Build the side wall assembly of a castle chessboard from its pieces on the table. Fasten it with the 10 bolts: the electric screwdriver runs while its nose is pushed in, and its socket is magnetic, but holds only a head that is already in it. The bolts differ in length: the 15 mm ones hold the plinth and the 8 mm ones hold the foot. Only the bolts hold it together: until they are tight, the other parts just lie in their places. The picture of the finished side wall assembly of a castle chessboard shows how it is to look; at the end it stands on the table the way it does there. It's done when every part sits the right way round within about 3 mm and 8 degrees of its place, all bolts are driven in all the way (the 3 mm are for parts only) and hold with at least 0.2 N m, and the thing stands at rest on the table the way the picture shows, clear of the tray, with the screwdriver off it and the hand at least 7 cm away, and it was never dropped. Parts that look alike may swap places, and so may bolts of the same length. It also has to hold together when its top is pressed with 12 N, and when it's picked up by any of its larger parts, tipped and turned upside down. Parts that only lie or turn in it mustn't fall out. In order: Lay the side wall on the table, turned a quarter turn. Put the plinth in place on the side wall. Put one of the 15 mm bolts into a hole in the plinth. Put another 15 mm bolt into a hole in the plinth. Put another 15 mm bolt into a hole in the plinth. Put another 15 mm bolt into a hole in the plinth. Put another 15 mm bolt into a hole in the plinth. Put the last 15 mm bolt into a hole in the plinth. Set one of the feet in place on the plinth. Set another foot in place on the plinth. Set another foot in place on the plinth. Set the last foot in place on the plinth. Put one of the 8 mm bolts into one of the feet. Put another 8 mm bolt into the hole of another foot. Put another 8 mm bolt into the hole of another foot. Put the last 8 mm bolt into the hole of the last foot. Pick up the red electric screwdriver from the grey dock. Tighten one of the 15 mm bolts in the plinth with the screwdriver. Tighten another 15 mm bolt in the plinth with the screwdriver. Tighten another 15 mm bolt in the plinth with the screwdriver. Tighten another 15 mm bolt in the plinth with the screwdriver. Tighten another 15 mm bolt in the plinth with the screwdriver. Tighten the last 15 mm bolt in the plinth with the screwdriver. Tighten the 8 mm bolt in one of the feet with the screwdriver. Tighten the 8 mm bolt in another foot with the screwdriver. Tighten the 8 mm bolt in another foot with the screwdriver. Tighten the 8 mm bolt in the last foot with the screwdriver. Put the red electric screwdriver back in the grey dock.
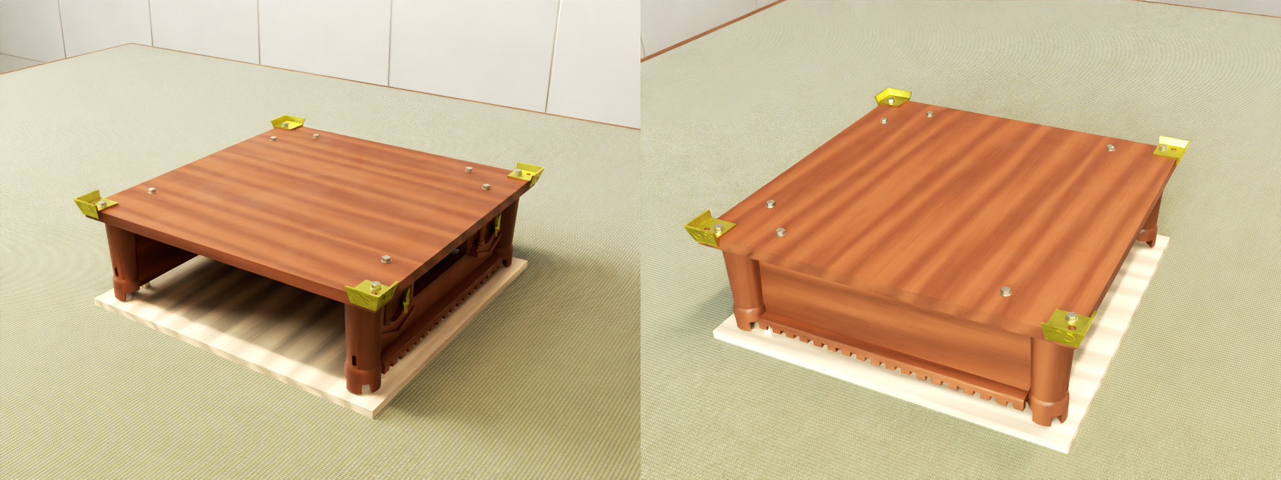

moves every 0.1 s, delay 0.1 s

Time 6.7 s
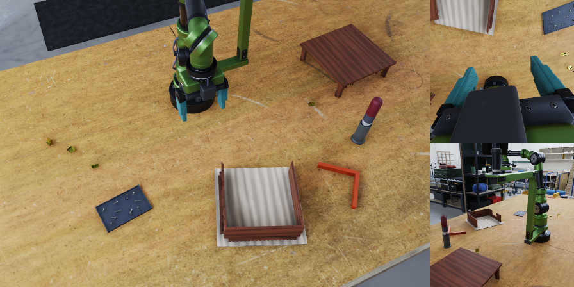C554 R491685411500600500409500458094e480639487

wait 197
R500499499500500500460
R501498498500499500460
R505499495500496500460
R510502489500492500500
R515509481500488500460
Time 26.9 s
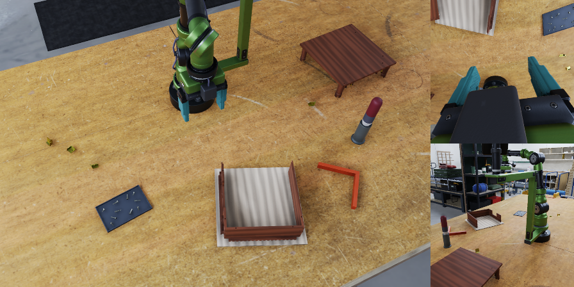C554 R492685410500600500410500456078e480639486

R521518475500484500472
R524524471500480500500
R525528469500479500500
R525531468499479500500
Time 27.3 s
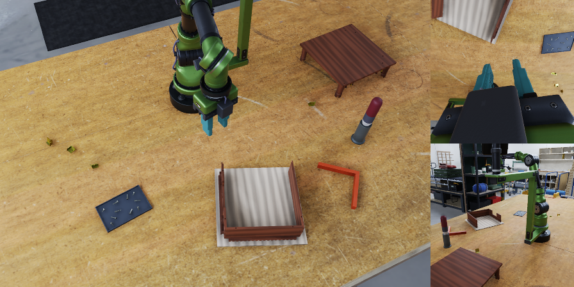C554 R501691400499600500423500436036e483642475

R526532469499479500500
R527532470500480499500
R527533470500480499500
R526534469499480500500
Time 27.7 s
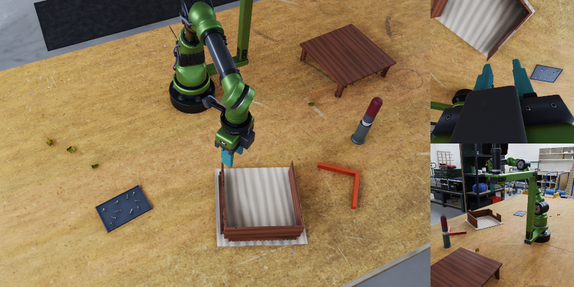C554 R512705387500600501446500416036e488650460

R525535470499481500500
R524536471499481500500
R523536472499481500500
R522536474499482499500
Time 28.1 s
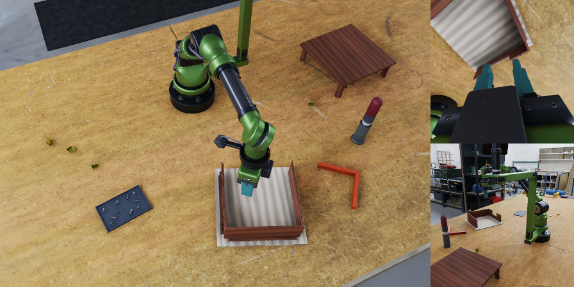C554 R523720374499600501473500404036e494663446

R521535475499484499500
R518533479499486500500
R513529485500489500500
R508522490500493500500
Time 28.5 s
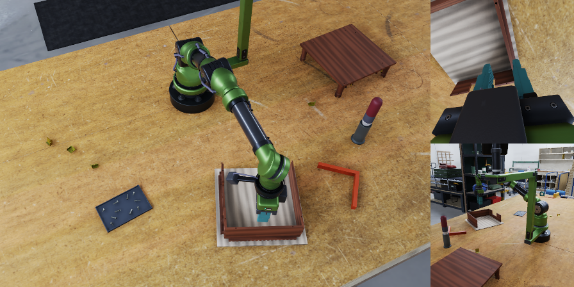C554 R532736364500600500497500400036e501680435

R505513495
R502506497499499500500
hold
hold
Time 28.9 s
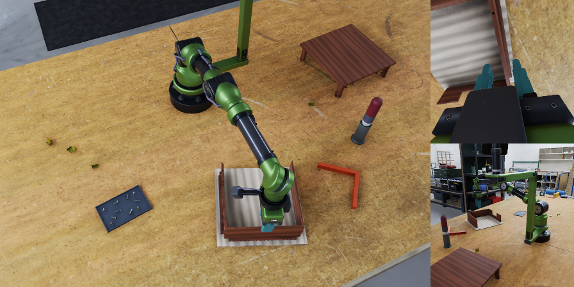C554 R535742362499600500504500400036e504687433

R500500500
hold
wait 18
R500503500
R500506500
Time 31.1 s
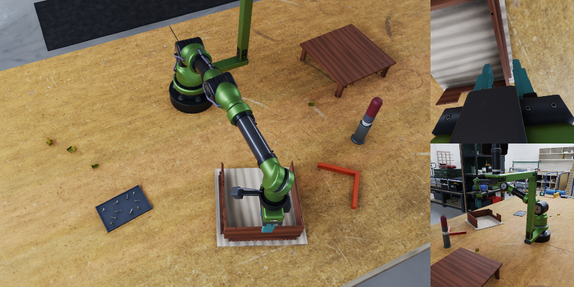C554 R535742362500600500504500400036e504687433

R500513500
R500520500
R500525501
R500526501
